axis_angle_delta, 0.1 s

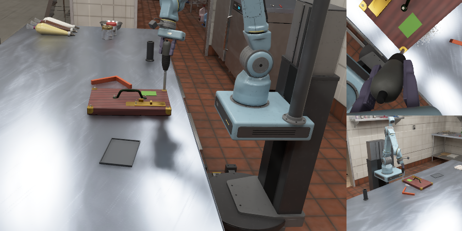R 439 -46 198, 18 30 -94, 86 -51 0, 34. Base. Camera 579 1364 586, -13 -89 -43, -99 11 7

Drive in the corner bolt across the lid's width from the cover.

position: 0.0 0.0 -0.4; rotation: -0.98 0.06 0.18 0.3; gripper: 0.0
base: 0.0 0.0 0.0
